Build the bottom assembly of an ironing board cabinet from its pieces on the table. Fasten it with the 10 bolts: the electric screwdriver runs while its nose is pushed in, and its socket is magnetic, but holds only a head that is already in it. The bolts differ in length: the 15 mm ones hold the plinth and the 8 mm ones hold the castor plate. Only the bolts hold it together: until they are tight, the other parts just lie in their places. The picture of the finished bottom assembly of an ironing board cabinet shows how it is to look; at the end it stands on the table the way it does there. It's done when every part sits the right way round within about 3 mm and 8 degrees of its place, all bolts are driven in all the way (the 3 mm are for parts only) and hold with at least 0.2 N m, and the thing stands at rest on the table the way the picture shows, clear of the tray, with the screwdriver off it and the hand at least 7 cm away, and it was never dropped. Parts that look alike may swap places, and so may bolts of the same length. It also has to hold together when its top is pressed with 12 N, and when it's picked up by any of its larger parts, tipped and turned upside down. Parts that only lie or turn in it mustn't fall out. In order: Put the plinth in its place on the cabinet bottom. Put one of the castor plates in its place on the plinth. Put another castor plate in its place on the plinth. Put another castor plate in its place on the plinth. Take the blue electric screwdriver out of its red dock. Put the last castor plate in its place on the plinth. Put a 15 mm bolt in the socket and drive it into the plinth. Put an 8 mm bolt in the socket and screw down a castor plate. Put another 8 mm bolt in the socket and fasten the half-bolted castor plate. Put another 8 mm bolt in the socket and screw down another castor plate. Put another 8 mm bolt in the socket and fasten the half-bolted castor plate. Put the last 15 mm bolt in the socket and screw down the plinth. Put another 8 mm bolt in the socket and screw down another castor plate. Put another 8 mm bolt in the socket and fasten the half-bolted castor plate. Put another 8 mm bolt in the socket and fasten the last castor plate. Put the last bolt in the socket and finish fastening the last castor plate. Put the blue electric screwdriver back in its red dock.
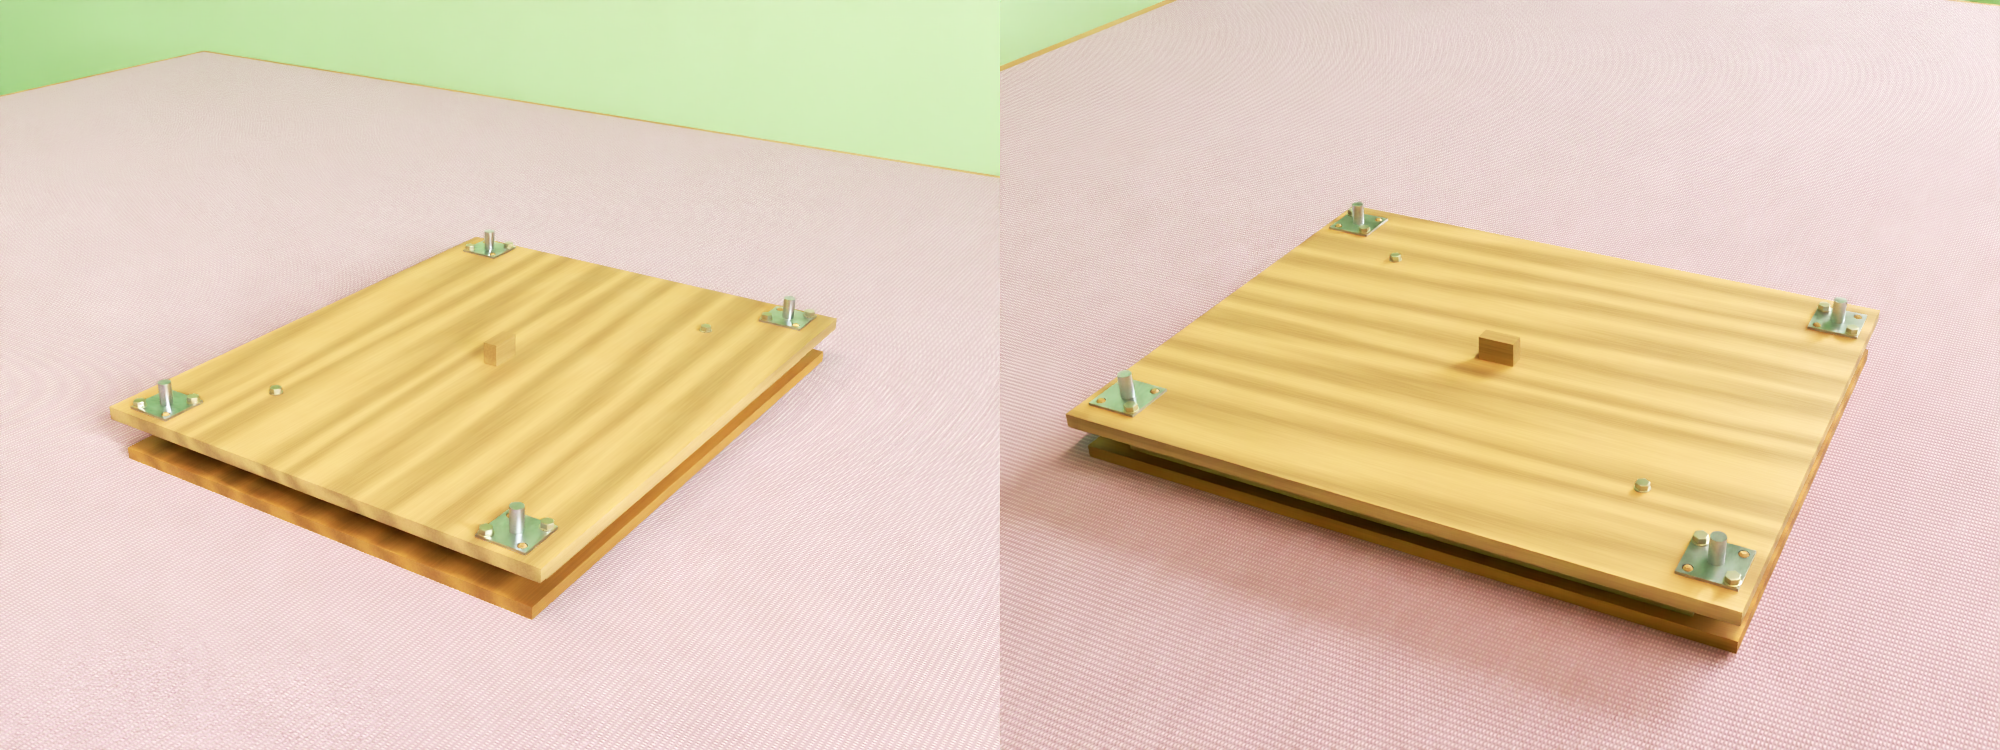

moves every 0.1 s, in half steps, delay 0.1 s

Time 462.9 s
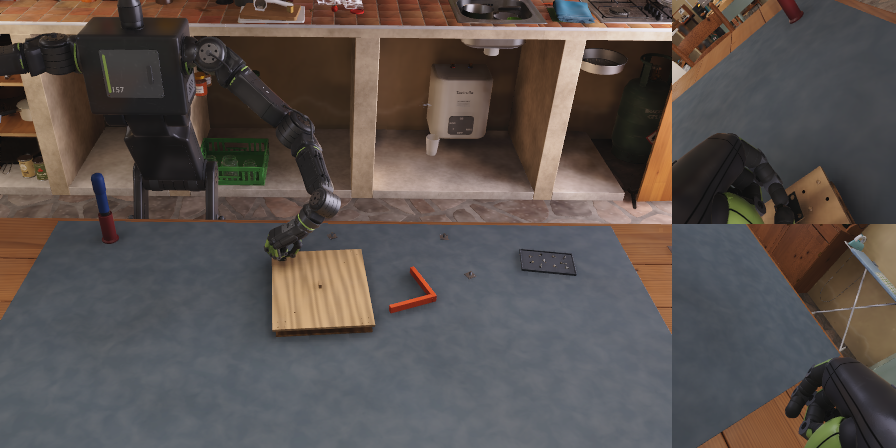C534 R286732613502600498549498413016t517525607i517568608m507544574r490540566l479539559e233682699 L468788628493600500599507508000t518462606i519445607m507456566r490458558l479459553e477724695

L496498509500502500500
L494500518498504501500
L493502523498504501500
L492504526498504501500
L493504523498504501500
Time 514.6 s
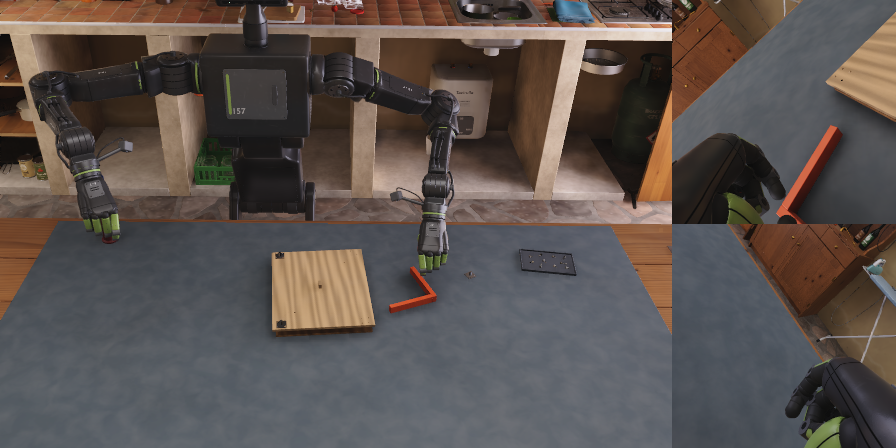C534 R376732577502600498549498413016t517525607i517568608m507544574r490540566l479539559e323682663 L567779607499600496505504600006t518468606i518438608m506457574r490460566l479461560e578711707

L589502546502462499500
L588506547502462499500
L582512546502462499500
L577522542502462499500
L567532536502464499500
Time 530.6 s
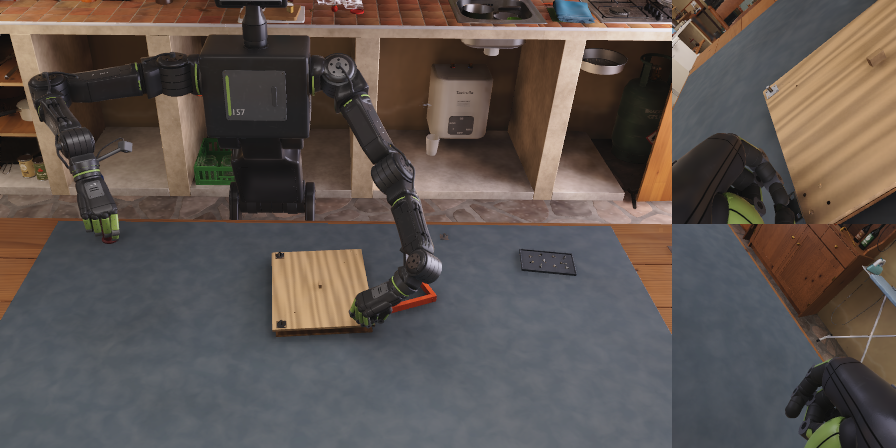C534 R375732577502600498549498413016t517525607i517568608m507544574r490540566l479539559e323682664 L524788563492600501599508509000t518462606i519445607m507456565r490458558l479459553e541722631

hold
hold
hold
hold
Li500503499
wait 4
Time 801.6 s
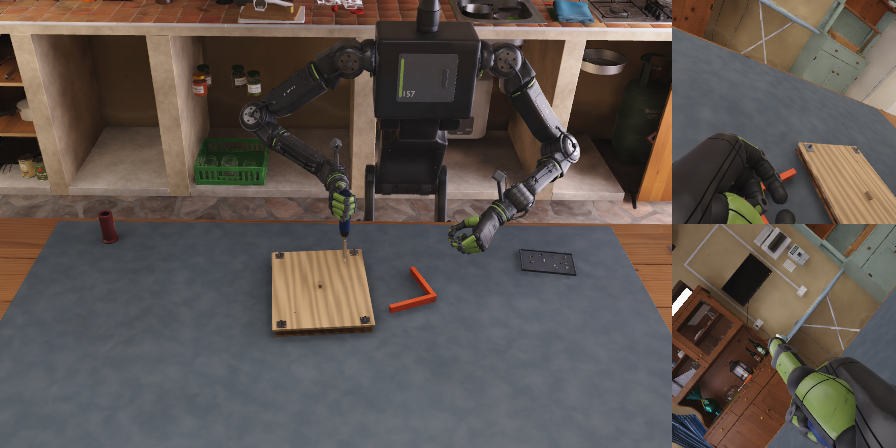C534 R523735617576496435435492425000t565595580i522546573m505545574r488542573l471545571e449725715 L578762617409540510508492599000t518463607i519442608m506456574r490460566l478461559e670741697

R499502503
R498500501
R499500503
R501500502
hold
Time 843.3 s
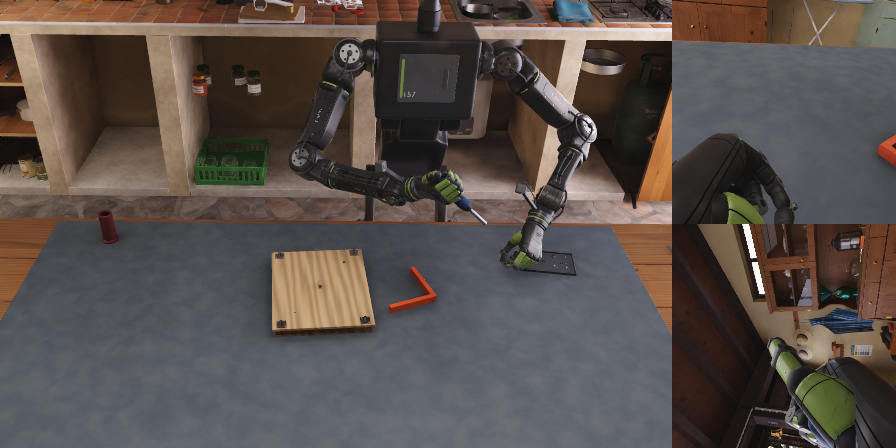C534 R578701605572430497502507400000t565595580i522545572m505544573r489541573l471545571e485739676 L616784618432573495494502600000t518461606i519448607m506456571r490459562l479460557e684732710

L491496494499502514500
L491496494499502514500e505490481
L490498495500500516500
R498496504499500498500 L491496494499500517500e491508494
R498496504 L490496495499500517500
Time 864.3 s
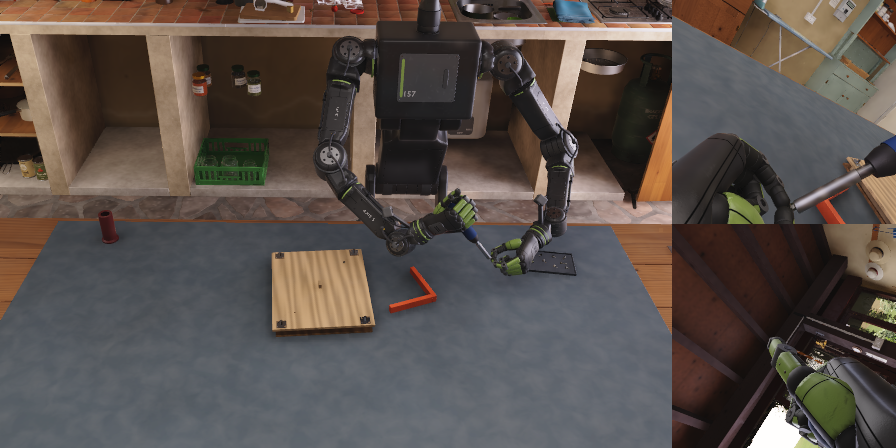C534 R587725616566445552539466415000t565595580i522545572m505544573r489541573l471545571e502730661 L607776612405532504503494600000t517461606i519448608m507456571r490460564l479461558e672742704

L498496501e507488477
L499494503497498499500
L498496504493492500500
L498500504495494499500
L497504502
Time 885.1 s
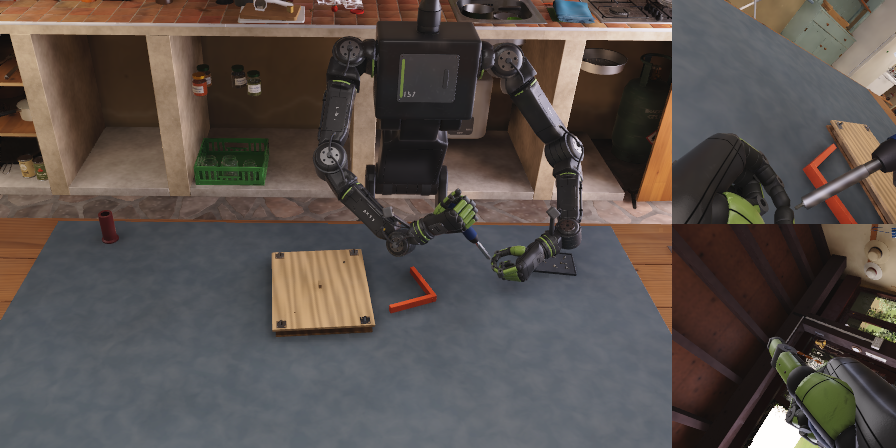C534 R587725616565445552539466414000t565595580i522545572m505544573r489541573l471545571e501730661 L607779612408528529523480595000t518460606i519448608m507456571r490460564l479461558e671738693

hold
hold
hold
hold
hold
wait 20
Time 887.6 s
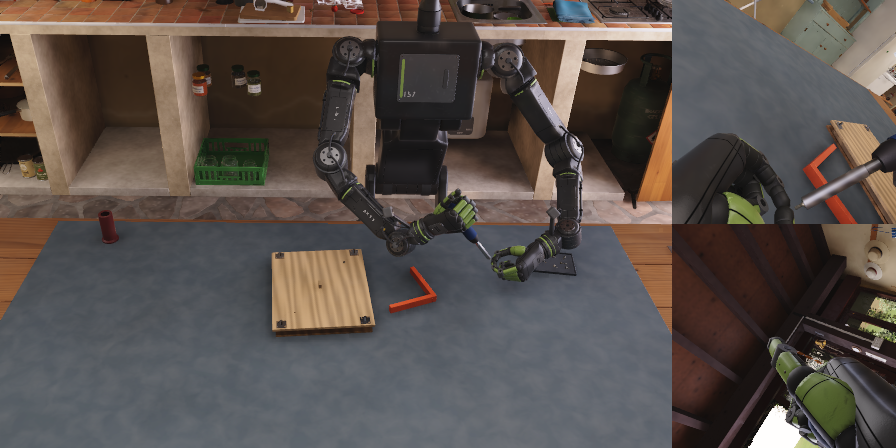C534 R587725616565445552539466414000t565595580i522545572m505544573r489541573l471545571e501730661 L607779612408528529523480595000t518460606i519448608m507456571r490460564l479461558e671738693

hold
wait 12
R495492503
R490490504
R485486507501504502500
R478486511502508503500
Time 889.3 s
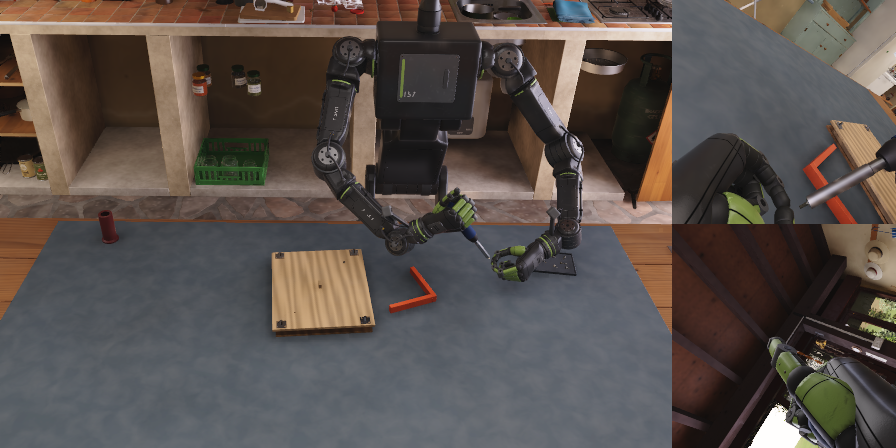C534 R586723617566445551539467414000t565595580i522545572m505544573r489541573l471545571e498729661 L607779612408528529523480595000t518460606i519448608m507456571r490460564l479461558e671738693

R468484517501514506500
R460484522504522510500
R453488526507528512500e411500543
R449492531508530514500
R449490531509532515500
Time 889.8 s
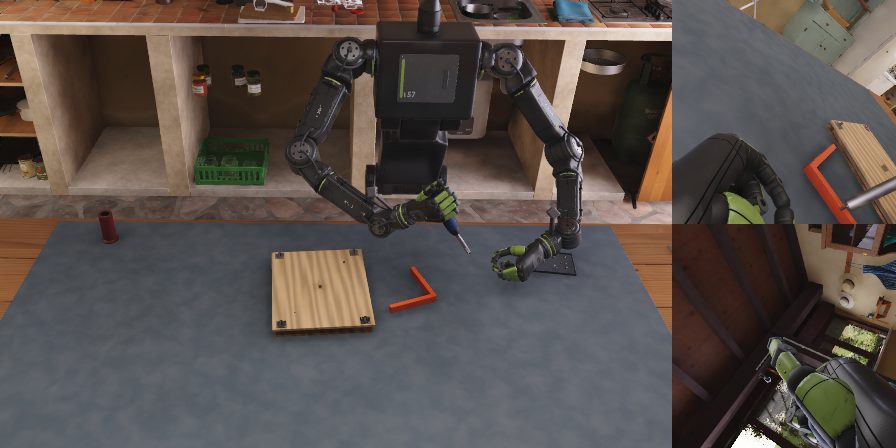C534 R576721622580450532522475406000t565595580i522545572m505544573r489541573l471545571e477730671 L607779612408528529523480595000t518460606i519448608m507456571r490460564l479461558e671739693

R449490531509534515500
R449492531509536515500
R449492529508536516500
R447494525509536518500
R448494522510536517500
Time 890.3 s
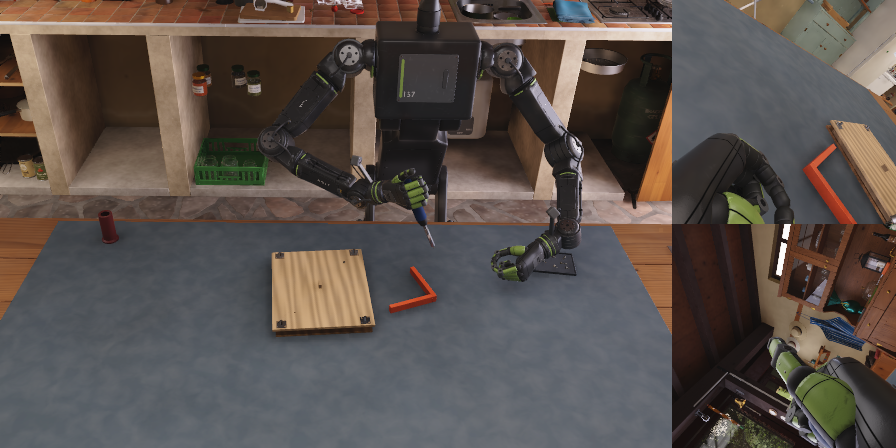C534 R564720627592460502496485401000t565595580i522545572m505544573r489541573l471545571e463732689 L607779612408528529523480595000t518460606i519448608m507456571r490460564l479461558e671739693

R447496521509536515500e476512587
R447498516508536516500
R446500512509536518500 L495498503t500501500i500499500m500500501r500500501
R446504512510536517500 L490496506499500498500t500502500i500496500m500500502r500500502l500500501
R445510510509536515500 L480490513498498497500t500503500i500495500r500500502l500500502
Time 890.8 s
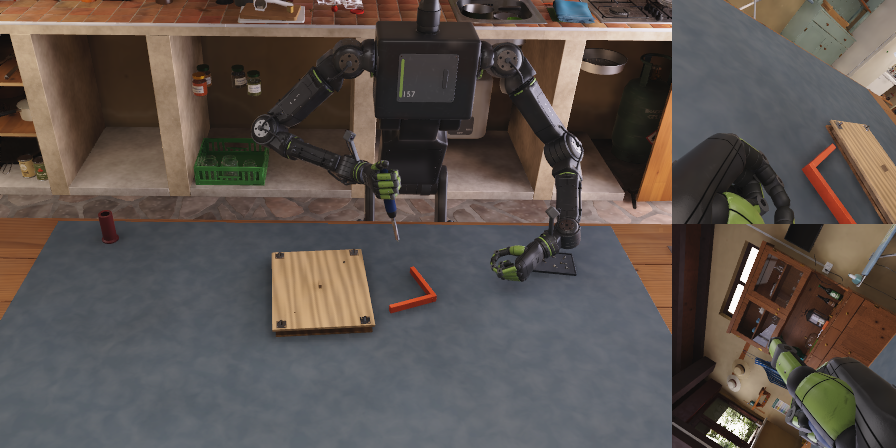C534 R548721630591478465463491408000t565595580i522545572m505544573r489541573l471545571e456734716 L606778613409529529523480595000t518461606i519446608m507456572r490460564l479461558e671739693

R445516506508536516500 L465480516496496493500i499496500m500500502
R447524502509536518500 L448472522495496491500r500500501
R452532501509532515500 L435464528494496490500
R463538501507526512500 L425458531493496488500e528474499
R472538501505520509500 L425456531491496489500
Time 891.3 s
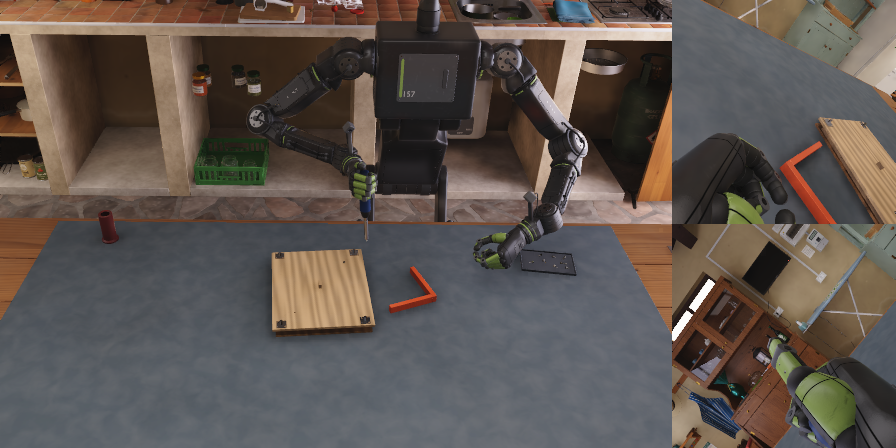C534 R535730630579494439439491421000t565595580i522545572m505544573r489541573l471545571e453731723 L592771619411538524518483597000t518463606i518442608m507456574r490460566l479461560e676735696

R483530499503512505500e502502503 L435460528493496493500
R491520501502506503500 L448468522496498493500
R498512501 L465480516497498495500
R501506502 L480488510
R501500502 L491492505
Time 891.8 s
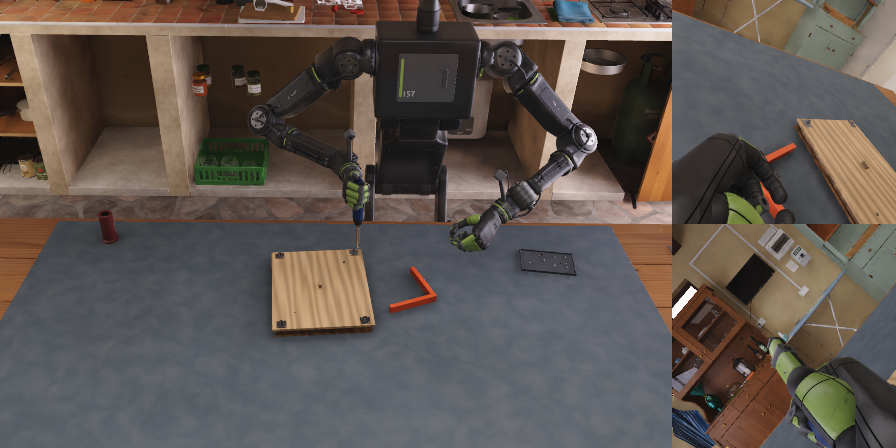C534 R532736630576497435435491425000t565595580i522545572m505544573r489541573l471545571e454732724 L579765623412544520515486598000t518463606i518442608m507456574r490460566l479461560e678731692

hold
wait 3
R501496502501500502500
hold
R499498503
hold
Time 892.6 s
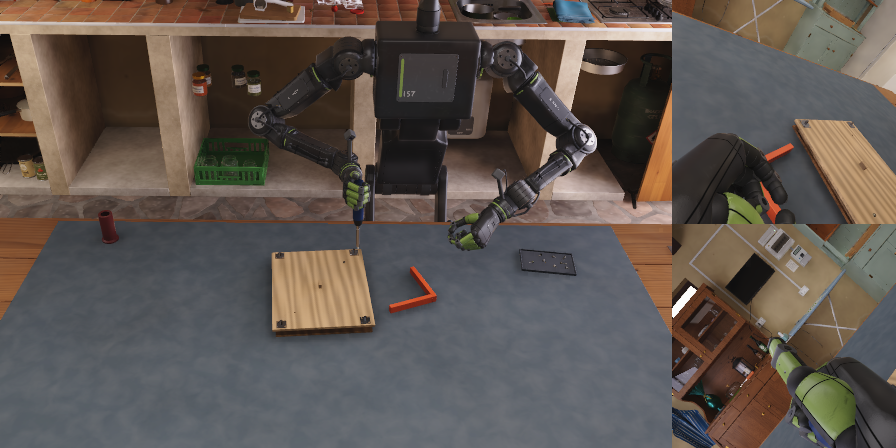C534 R532736630576497435435491425000t565595580i522545572m505544573r489541573l471545571e454732724 L579764623412544520515486598000t518463606i518442608m507456574r490460566l479461560e678731692

hold
hold
hold
hold
hold
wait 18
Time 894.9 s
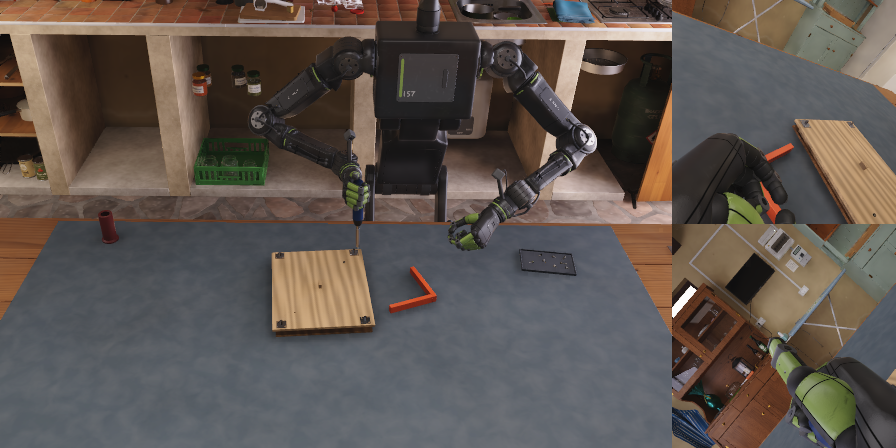C534 R532736630576497435435491425000t565595580i522545572m505544573r489541573l471545571e453732724 L579764623412544520515486598000t518463606i518442608m507456574r490460566l479461560e678731692

hold
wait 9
R499500503
R498502501
R498504501
R500502500
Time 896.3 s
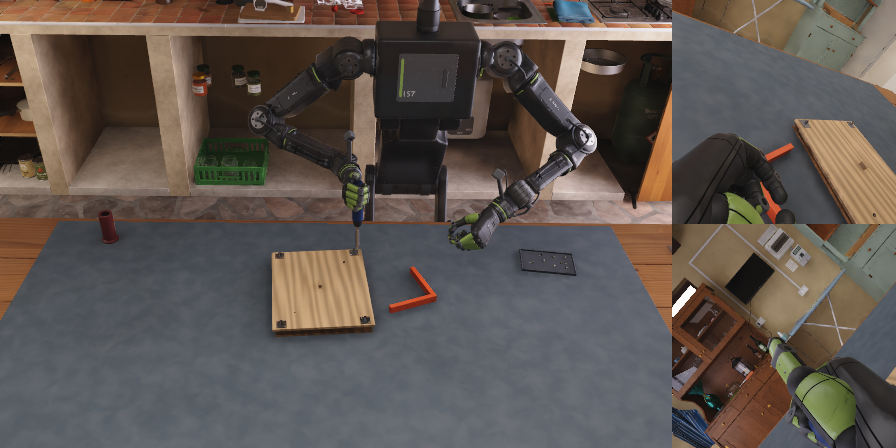C534 R532737630576497435435491425000t565595580i522545572m505544573r489541573l471545571e454732724 L579764623412544520515486598000t518463606i518442608m507456574r490460566l479461560e678731692

R499502503
R499500503
R498500504
R499500503
hold
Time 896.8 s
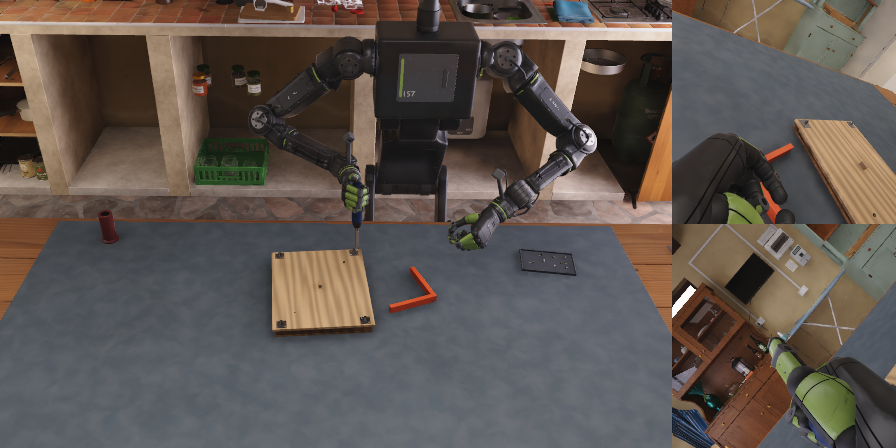C534 R531738630576497435435491425000t565595580i522545572m505544573r489541573l471545571e454732724 L579764623412544520515486598000t518463606i518442608m507456574r490460566l479461560e678731692

R501500502
hold
hold
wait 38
L502500503
L504500502
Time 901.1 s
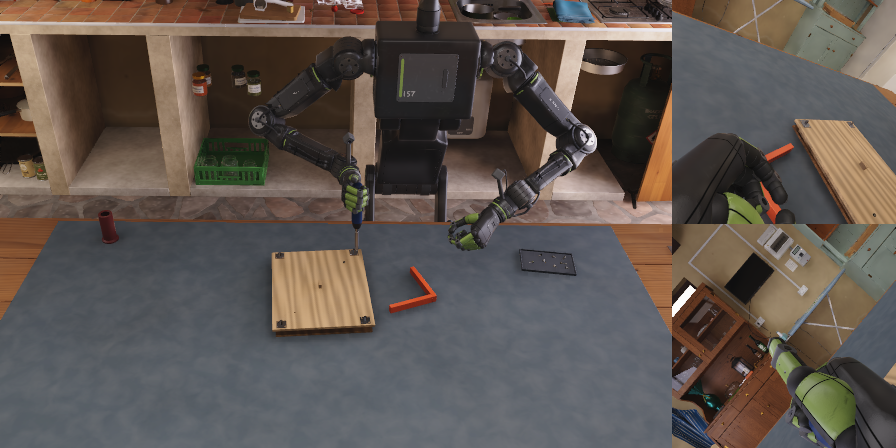C534 R531738630576497435435491425000t565595580i522545572m505544573r489541573l471545571e454732724 L579764623412544520515486598000t518463606i518442608m507456574r490460566l479461560e678731692

R501498502 L508504502499500498500
R501500502 L513506502499502498500
L523510503498508497500
R500500504 L533512504496518493500
L542512503495528491500
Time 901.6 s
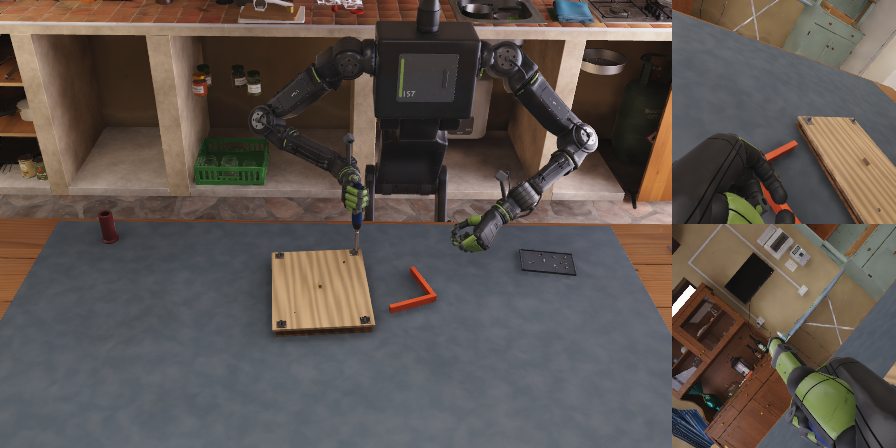C534 R531738629576497435435491425000t565595580i522545572m505544573r489541573l471545571e454732724 L583767624414546523519487597000t518463606i518442608m507456574r490460566l479461560e679730692

R501500502 L548512506493536488500
R500502500 L552512508492544486500
L556514508489550486500
R499504503 L556512508486552485500
R499508503 L555512509484552486500
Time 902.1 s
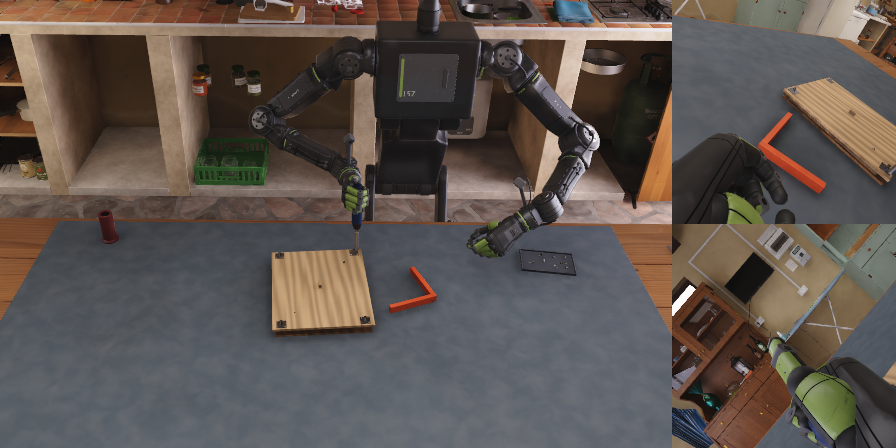C534 R531739630576498435435491425000t565595580i522545572m505544573r489541573l471545571e454732724 L598772626434558548553490584000t518463606i518442608m507456574r490460566l479461560e678728687

R499510503 L556510511483552487500
R499510503 L557512512484552489500e489482462
R499510503 L556514511482552490500
R499510503 L554512512481552493500
R499510503 L553512514481554493500
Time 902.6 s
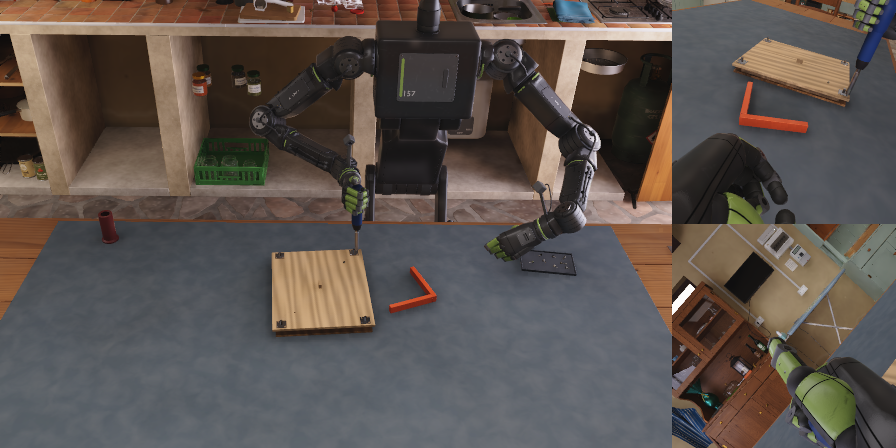C534 R531740629576498435435491425000t565595580i522545572m505544573r489541573l471545571e454732725 L614776629468572561585494552000t518463606i518442608m507456574r490460566l479461560e675725678

L555514513481554495500
L555516513480552498500
L555516513480552498500
L555514513479552501500
L558514514480552503500
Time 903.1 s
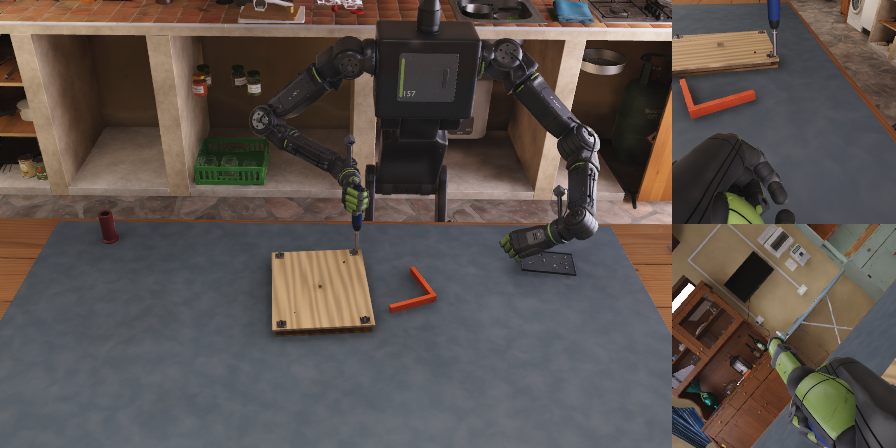C534 R532740629576498435435490425000t565595580i522545572m505544573r489541573l471545571e454732724 L631781632499583555600497506000t518463606i518442608m507456574r490460566l479461560e672722673

L559514516482552504500
L559514516481552507500
L559514516482552509500
L560514517483552510500
R498508504 L562516516484552512500e515486505
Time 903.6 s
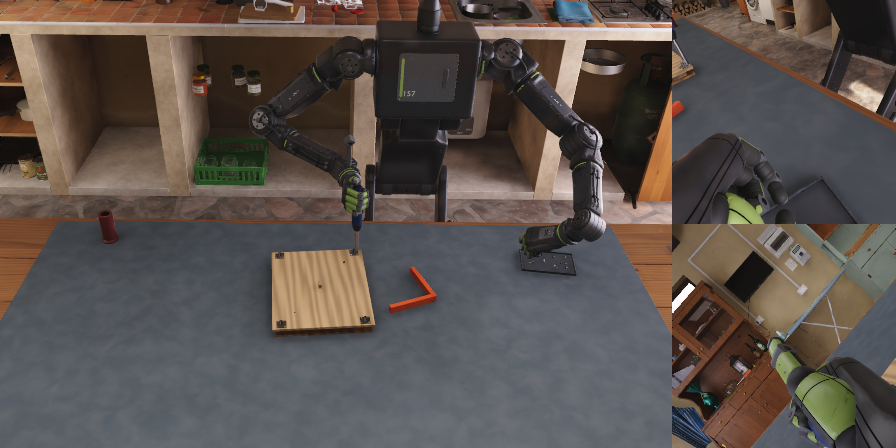C534 R532740629576498435435491425000t565595580i522545572m505544573r489541573l471545571e454732725 L648786635515592536591501458000t518463606i518442608m507456574r490460566l479461560e674720674

L560516517487550513500
R499510503 L554516516489546513500
L546516514491540512500
L536516509492532510500
L525514506494522506500
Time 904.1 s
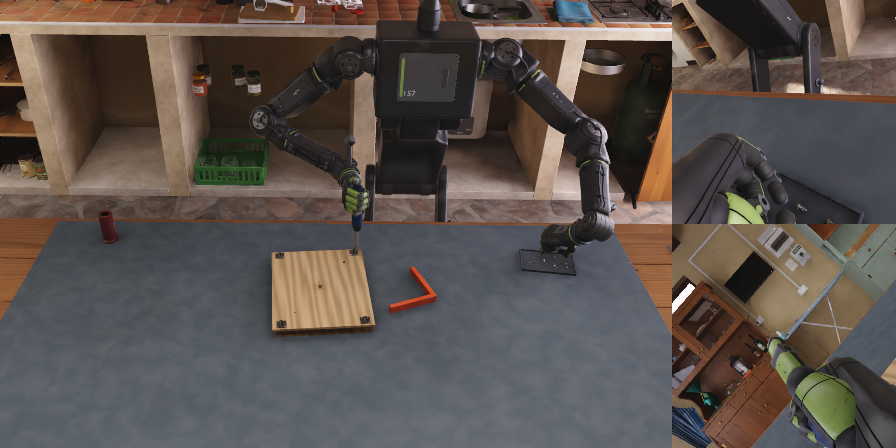C534 R532740630576498435435490425000t566595580i522545572m505544573r489541573l471545571e454732725 L663791638515597519566504425000t518463606i518442608m507456574r490460566l479461560e677718675

L514512503497512502500
L504508502
L499504503500502500500
hold
hold
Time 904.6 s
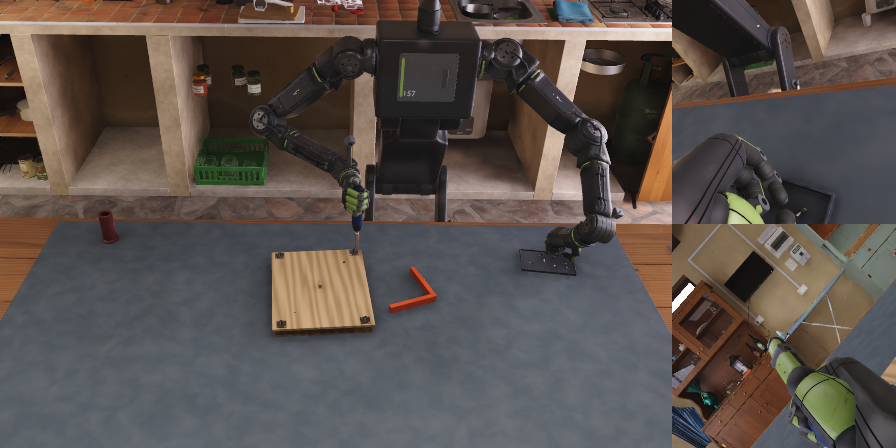C534 R532740630576498435435490425000t566595580i522545572m505544573r489541573l471545571e454732725 L666793639514598515559504419000t518463606i518442608m507456574r490460566l479461560e677719676

hold
hold
hold
R498510501
hold
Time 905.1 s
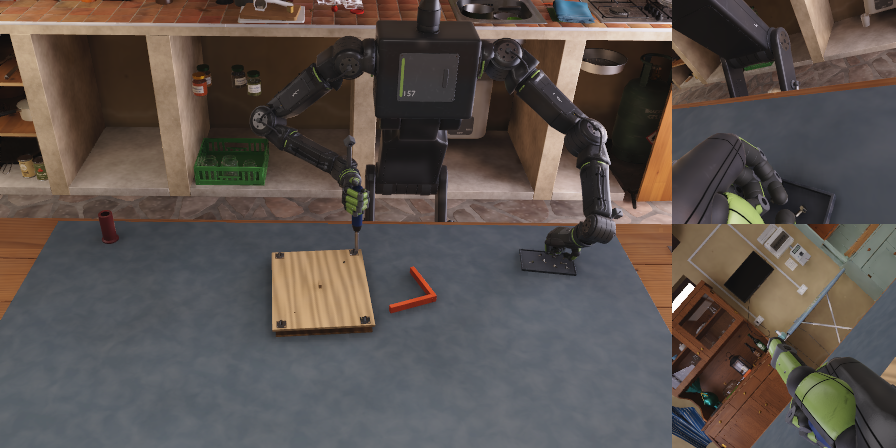C534 R532740629576498435435490425000t566595580i522545572m505544573r489541573l471545571e455733725 L666793639514598515559504419000t518463606i518442608m507456574r490460566l479461560e677719676

hold
hold
hold
hold
hold
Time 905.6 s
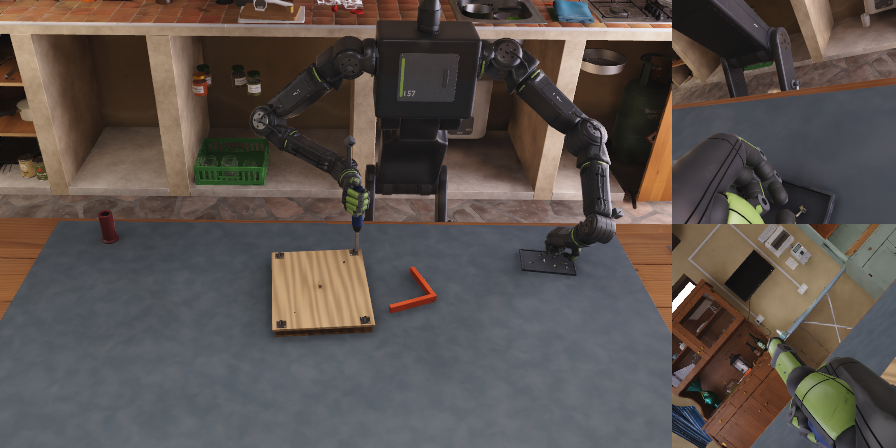C534 R532741629576499435435490424000t566595580i522545572m505544573r489541573l471545571e454732724 L666793639514598515559504419000t518463606i518442608m507456574r490460566l479461560e677719676

hold
hold
hold
R498508504
R498506504
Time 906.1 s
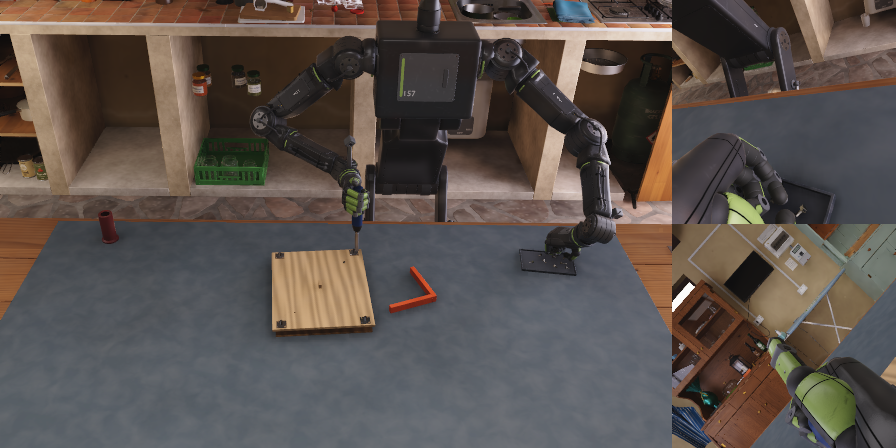C534 R532741629576499435435490425000t566595580i522545572m505544573r489541573l471545571e454733725 L666793639514598515559504419000t518463606i518442608m507456574r490460566l479461560e677719676

R498502504
R498498504
R497494502
R497488502
R499482503
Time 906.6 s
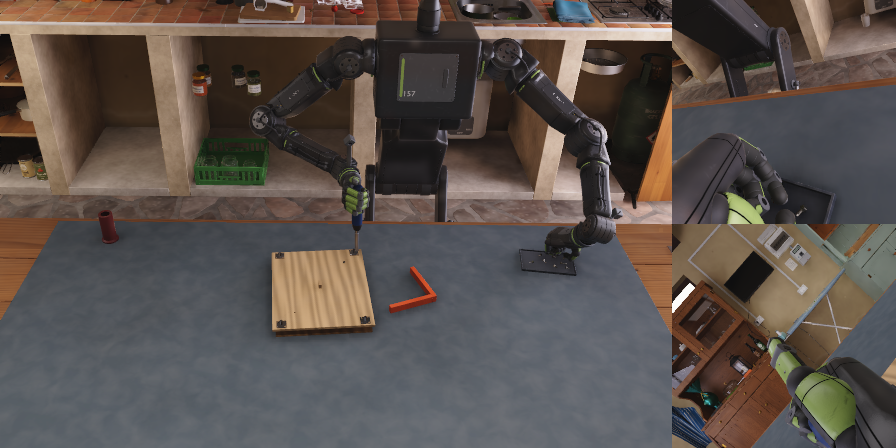C534 R531739629576498435435491425000t566595580i522545572m505544573r489541573l471545571e454732725 L666793639514598516559504419000t518463606i518442608m507456574r490460566l479461560e677719676

R499470503r500500495
R499470503
R499476503
R499486503
R499492503
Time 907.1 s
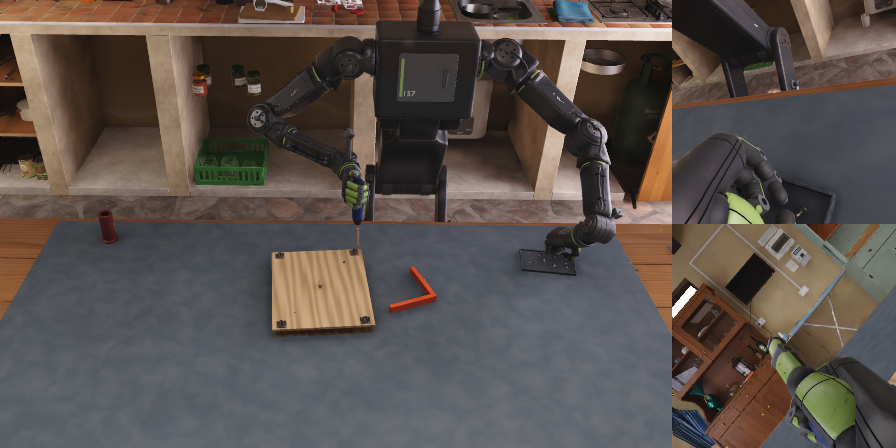C534 R531734630576497435435491425000t565595580i522545572m505544573r489541573l471545571e453731724 L666793639514598515559504419000t518463606i518442608m507456574r490460566l479461560e677719676

hold
hold
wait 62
L502502503
L503506505500498500500
L504508507
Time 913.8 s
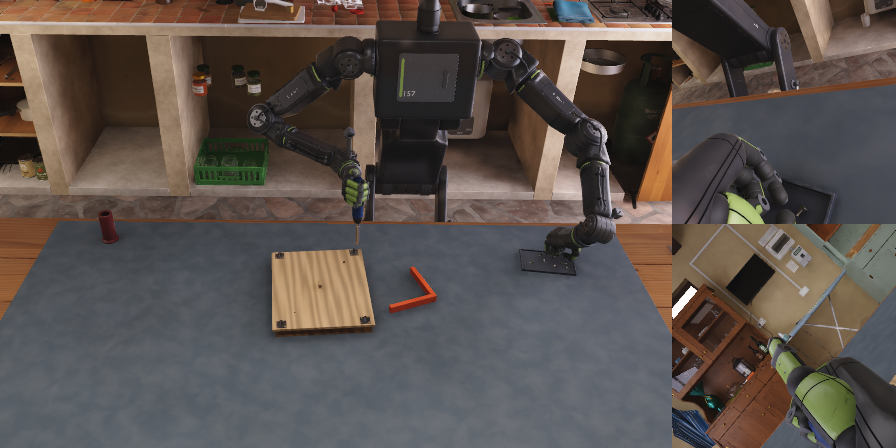C534 R531734630576497435435491425000t565595580i522545572m505544573r489541573l471545571e453731724 L666794639514598515559504419000t518463606i518442608m507456574r490460566l479461560e677719676

L503508505500498500500
L500508504
L499508503
L499508503
L499506503
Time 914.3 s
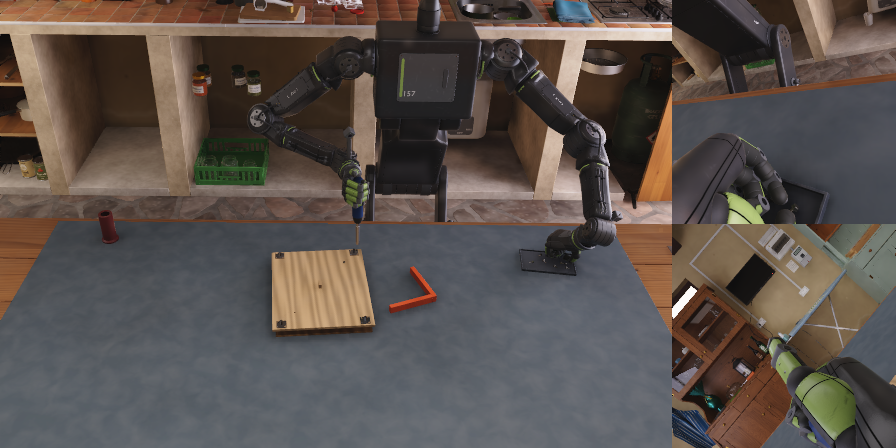C534 R531734630576497435435491425000t565595580i522545572m505544573r489541573l471545571e453731724 L666797640514598516560504420000t518463606i518442608m507456574r490460566l479461560e676720676

L499504503
hold
hold
hold
hold
Lt499501501
hold
hold
hold
hold
hold
Lt500501502
hold
hold
hold
Lt499501501
hold
hold
hold
hold
hold
hold
Lt499502501
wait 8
L501498502
hold
hold
